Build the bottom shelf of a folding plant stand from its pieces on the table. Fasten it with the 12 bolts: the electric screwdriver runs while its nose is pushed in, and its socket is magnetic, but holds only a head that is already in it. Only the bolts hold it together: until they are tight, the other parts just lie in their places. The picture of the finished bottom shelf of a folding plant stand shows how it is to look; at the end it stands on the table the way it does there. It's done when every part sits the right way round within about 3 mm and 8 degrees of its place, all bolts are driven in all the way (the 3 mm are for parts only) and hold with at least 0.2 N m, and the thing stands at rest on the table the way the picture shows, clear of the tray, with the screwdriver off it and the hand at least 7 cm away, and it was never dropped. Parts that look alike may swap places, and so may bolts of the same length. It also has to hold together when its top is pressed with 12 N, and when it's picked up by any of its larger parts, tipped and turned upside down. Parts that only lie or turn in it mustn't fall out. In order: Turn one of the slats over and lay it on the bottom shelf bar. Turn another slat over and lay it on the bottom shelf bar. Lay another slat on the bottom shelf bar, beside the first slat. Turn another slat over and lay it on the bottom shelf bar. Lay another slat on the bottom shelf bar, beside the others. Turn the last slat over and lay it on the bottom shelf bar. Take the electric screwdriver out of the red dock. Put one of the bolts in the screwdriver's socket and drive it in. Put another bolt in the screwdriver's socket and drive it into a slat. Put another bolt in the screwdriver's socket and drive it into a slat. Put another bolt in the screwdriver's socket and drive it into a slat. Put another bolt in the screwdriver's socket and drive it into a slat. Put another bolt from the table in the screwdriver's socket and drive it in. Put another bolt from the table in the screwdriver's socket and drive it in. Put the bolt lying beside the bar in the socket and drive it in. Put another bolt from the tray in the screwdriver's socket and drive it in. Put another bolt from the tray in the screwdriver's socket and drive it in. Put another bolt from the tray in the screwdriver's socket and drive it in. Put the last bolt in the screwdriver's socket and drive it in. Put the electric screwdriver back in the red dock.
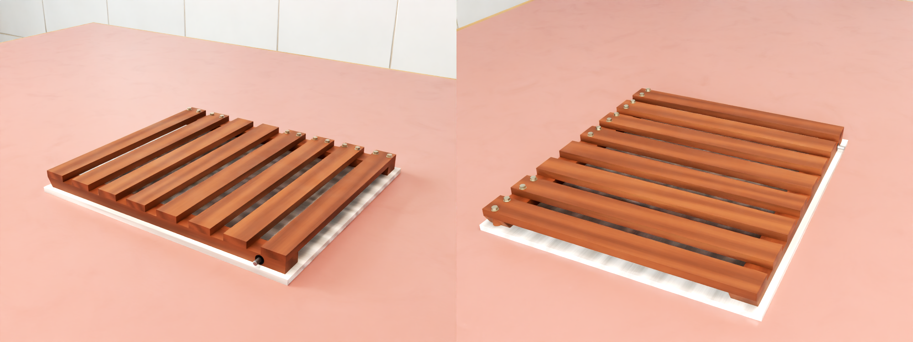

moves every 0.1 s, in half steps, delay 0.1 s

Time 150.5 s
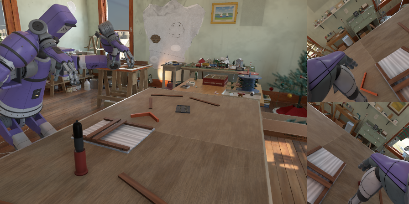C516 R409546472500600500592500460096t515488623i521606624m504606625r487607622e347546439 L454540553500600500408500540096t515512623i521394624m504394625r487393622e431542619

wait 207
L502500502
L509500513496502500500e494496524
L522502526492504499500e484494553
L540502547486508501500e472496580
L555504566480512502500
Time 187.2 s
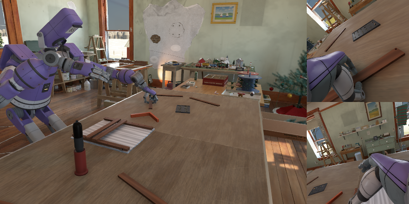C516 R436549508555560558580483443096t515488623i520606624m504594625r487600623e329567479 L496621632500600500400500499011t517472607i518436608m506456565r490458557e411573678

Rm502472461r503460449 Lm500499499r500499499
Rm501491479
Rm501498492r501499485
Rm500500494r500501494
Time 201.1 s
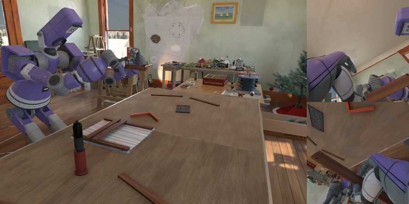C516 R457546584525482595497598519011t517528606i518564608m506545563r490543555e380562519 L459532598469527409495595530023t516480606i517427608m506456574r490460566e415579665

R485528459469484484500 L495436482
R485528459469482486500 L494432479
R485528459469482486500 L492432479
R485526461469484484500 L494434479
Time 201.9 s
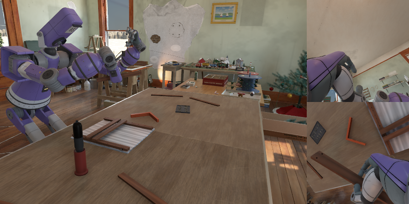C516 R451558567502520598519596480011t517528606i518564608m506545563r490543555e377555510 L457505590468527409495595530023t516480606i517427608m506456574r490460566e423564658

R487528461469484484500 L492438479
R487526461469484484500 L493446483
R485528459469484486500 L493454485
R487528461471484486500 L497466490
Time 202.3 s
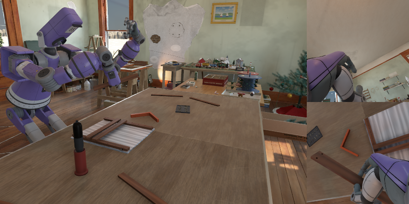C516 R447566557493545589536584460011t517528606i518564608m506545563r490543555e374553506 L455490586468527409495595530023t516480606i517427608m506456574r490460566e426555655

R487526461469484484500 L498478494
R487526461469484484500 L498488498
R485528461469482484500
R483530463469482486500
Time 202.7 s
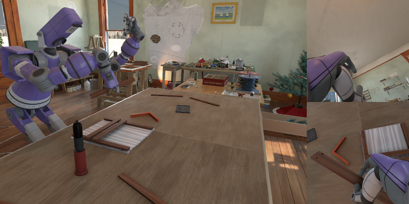C516 R444572549490563577549570449011t517528606i518564608m506545563r490543555e370553501 L455486585469527409495595530023t516480606i517427608m506456574r490460566e427552653

R483530463471484486500
R483530463469484484500
R483530465469484484500
R483528465471484484500t499504498
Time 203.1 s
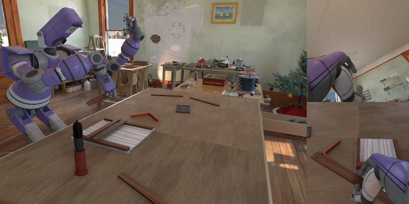C516 R440580539491582557565548442011t517528606i518564608m506545563r490543555e365554495 L455486585469527409495595530023t516480606i517427608m506456574r490460566e427552653

R485528463471484484500
R483528461469484484500
R483528461469484486500
R481530460469484486500
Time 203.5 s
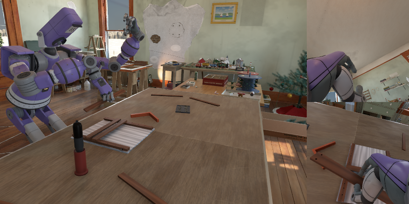C516 R437586531495592539576529441011t517528607i518564608m506545563r490543555e358555490 L455486585469527409495595530023t516480606i517427608m506456574r490460566e427552653

R481530460471484484500
R481530462471482484500
R483530463471482486500
R483534465471484486500
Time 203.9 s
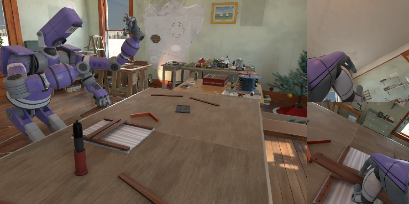C516 R433593520504599514586504449011t517528606i518564608m506545563r490543555e349557485 L455486585469527409495595530023t516480606i517427608m506456574r490460566e427552653

R483540467471486484500
R484546473477488486500
R489550481485492493500i502492496
R495548490492496495500
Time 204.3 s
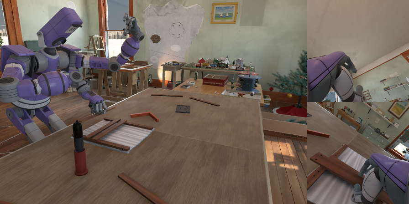C516 R431601514512599498590488458011t517528606i518564608m506545563r490543555e340561481 L455486585469527409495595530023t516480606i517427608m506456574r490460566e427552653

R500538498
R500524500500500500500
hold
R500502500
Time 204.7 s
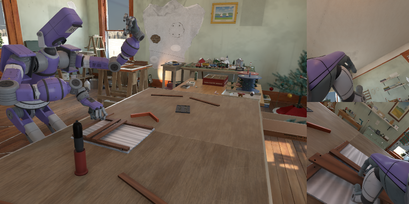C516 R430609512514599494590485460011t517528606i518564608m506545563r490543555e338564481 L455486585469527409495595530023t516480606i517427608m506456574r490460566e427552653

hold
hold
hold
hold
Rt500504498
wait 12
Rt501504498
hold
hold
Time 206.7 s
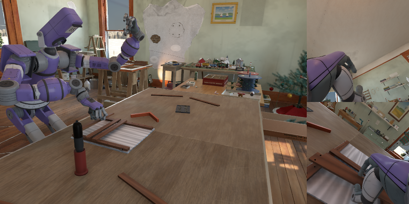C516 R430609512514599494590485460011t517528607i518564608m506545563r490543555e338564481 L455486585469527409495595530023t516480606i517427608m506456574r490460566e427552653

hold
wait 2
Rt499505498
hold
hold
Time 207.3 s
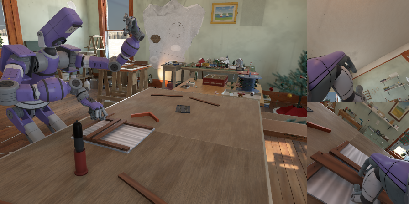C516 R430609512514599494590485460011t518528607i518564608m506545563r490543555e338564481 L455486585469527409495595530023t516480606i517427608m506456574r490460566e427552653

hold
Ri500493497
hold
hold
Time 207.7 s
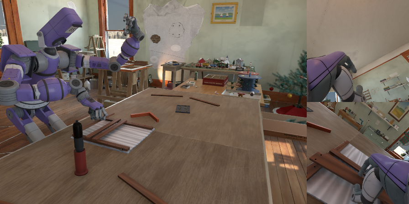C516 R430609512514599494590485460011t517528607i518564608m506545563r490543555e338564481 L455486585469527409495595530023t516480606i517427608m506456574r490460566e427552653

Ri501492497
hold
hold
hold
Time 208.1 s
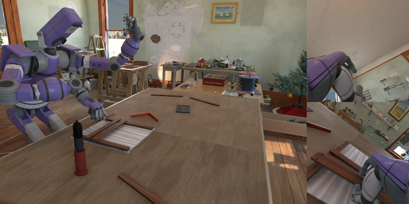C516 R430609512514599494590485460011t517528607i518564608m506545563r490543555e338564481 L455486585469527409495595530023t516480606i517427608m506456574r490460566e427552653

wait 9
R500506500502502498500
R500514498
R500520498504502498500
R502522498506502496500
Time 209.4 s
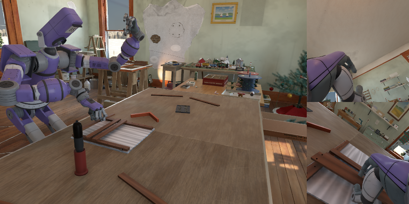C516 R430611512515599495590485459011t517528607i517564608m506545563r490543555e338565481 L455486585469527409495595530023t516480606i517427608m506456574r490460566e427552653

R502520498506504496500
R500518498504504496500
hold
hold
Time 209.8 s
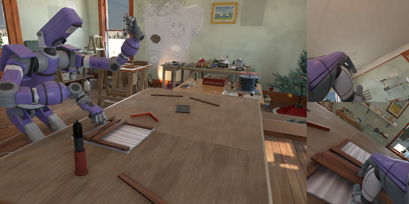C516 R430615512517599499589484456011t517528607i517564608m506545563r490543555e336567482 L455486585469527409495595530023t516480606i517427608m506456574r490460566e427552653

hold
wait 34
Ri502492496
hold
Rt499504498
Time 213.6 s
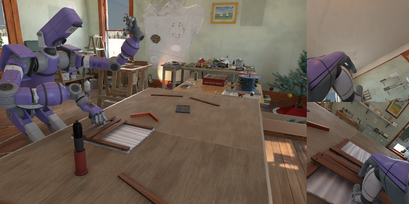C516 R430615512518598499588484456011t517528607i518564608m506545563r490543555e336568482 L455486585469527409495595530023t516480606i517427608m506456574r490460566e427552653

hold
hold
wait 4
R500502500500498500500
R500502500500496500500
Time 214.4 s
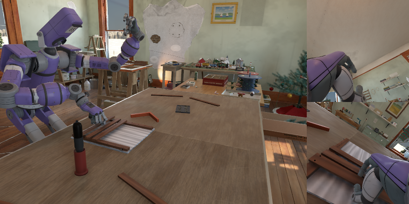C516 R430615512518598499588484456011t517528607i518564608m506545563r490543555e336568482 L455486585469527409495595530023t516480606i517427608m506456574r490460566e427552653

R500502498500496500500
Rt500504498
R500500500
hold
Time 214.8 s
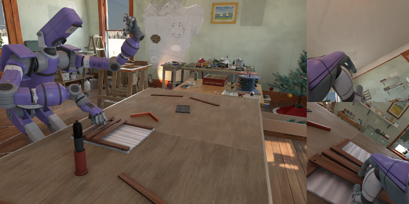C516 R430616512518598499589484458011t517528607i518564608m506545563r490543555e336567482 L455486585469527409495595530023t516480606i517427608m506456574r490460566e427552653

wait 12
Rt501504498
hold
hold
hold
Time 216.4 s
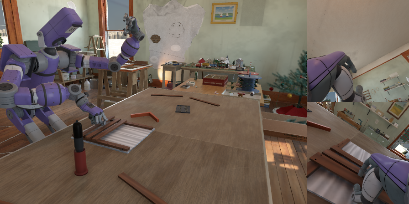C516 R430616512518598499589484458011t518528607i518564608m506545563r490543555e336568482 L455486585469527409495595530023t516480606i517427608m506456574r490460566e427552653

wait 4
Rt499505498
hold
hold
hold
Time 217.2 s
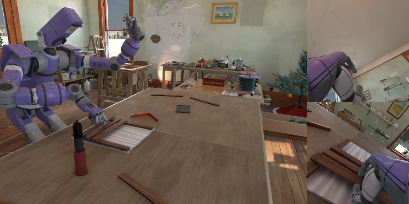C516 R430616512518598499589484458011t518528607i518564608m506545563r490543555e336568482 L455486585469527409495595530023t516480606i517427608m506456574r490460566e427552653

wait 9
Rt500505498
hold
hold
hold
hold
hold
hold
hold
hold
R500500500500502500500
R498502500500504500500
R498504500
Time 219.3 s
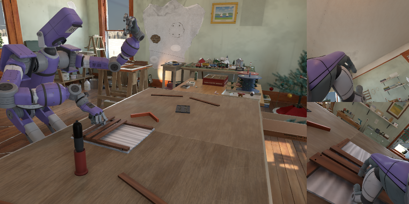C516 R430616512518598499589484457011t517528607i518564608m506545563r490543555e336568482 L455486585469527409495595530023t516480606i517427608m506456574r490460566e427552653

R500504500
R500504500
hold
R500502500
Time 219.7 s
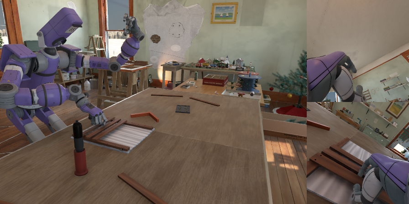C516 R430617512518598499589484457011t517528607i518564608m506545563r490543555e336568482 L455486585469527409495595530023t516480606i517427608m506456574r490460566e427552653

hold
Rt501505498
hold
hold
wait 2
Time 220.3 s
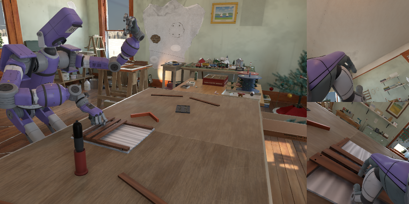C516 R430617512518598499589484457011t518528607i518564608m506545563r490543555e336568482 L455486585469527409495595530023t516480606i517427608m506456574r490460566e427552653

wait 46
R500500498500498500500
hold
hold
hold
hold
hold
hold
hold
hold
hold
hold
hold
hold
hold
hold
hold
hold
hold
hold
hold
hold
hold
hold
hold
hold
hold
hold
hold
R500502502500498500500
hold
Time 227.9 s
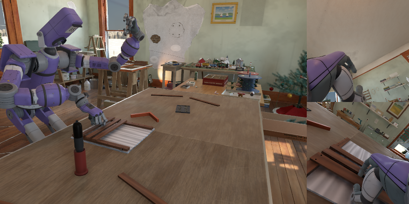C516 R430617512518598499589484458011t518528607i518564608m506545563r490543555e336568482 L455486585469527409495595530023t516480606i517427608m506456574r490460566e427552653

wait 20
Rt500505498
hold
hold
hold
hold
hold
hold
hold
hold
R500500500500498500500
hold
hold
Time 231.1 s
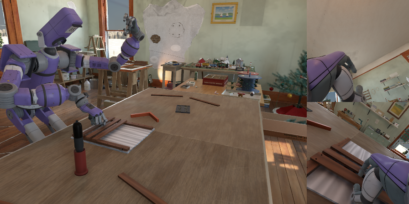C516 R430617512517598500590484459011t518528607i518564608m506545563r490543555e335568482 L455486585469527409495595530023t516480606i517427608m506456574r490460566e427552653

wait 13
Rt499505498
hold
hold
hold
hold
hold
hold
hold
hold
R500502500
hold
hold
hold
hold
hold
hold
hold
hold
Rt499503498i500494497
Rt499502499i500495498
Rt499501499i500496498m500500501r500500501
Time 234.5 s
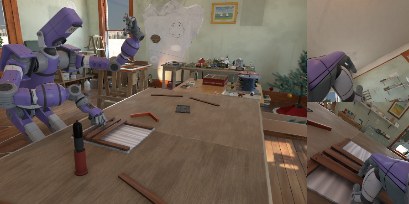C516 R430617512517598500590484459011t517528607i518564608m506545563r490543555e335568482 L455486585469527409495595530023t516480606i517427608m506456574r490460566e427552653

Rm500500502r500499502
Ri501497499
Rt500501500i500499500m500500499r500500499
Rt500499500i500501500
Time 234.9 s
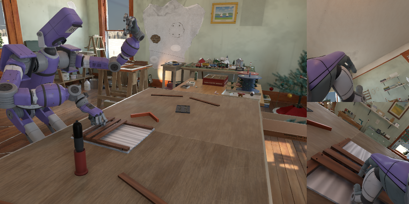C516 R430617512517598500590484459011t517528606i518564608m506545564r490542557e335568482 L455486585469527409495595530023t516480606i517427608m506456574r490460566e427552653

Rt500498500i500501500
Rt500497500i500502499
hold
hold
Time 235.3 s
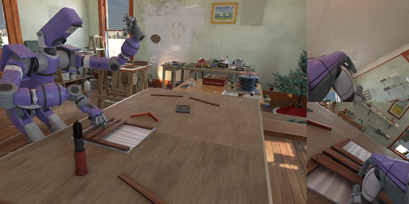C516 R430617512517598500590484459015t517526607i518567608m506545563r490543555e335568482 L455486585469527409495595530023t516480606i517427608m506456574r490460566e427552653

Rt500501500m500499504r500499503
Rm500498507r500499505
Rm500499509r500499505
Rr500499506
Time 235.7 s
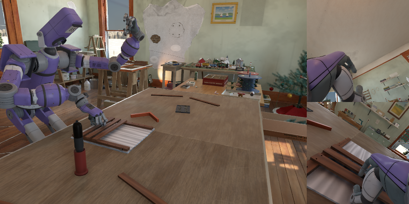C516 R430617512517598500590484459014t517526607i517567608m506544566r490542558e335568482 L455486585469527409495595530023t516480606i517427608m506456574r490460566e427552653

Rm500501504r500499505
Rm500500503r500499505
hold
hold
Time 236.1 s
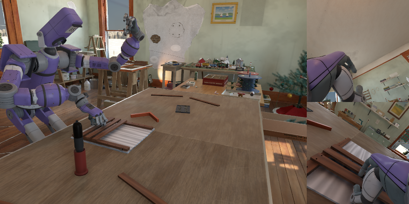C516 R430617512517598500590484459014t517526607i517567608m506543574r490540565e335568482 L455486585469527409495595530023t516480606i517427608m506456574r490460566e427552653

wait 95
R498498502
R498496502
R500494500
R500492498
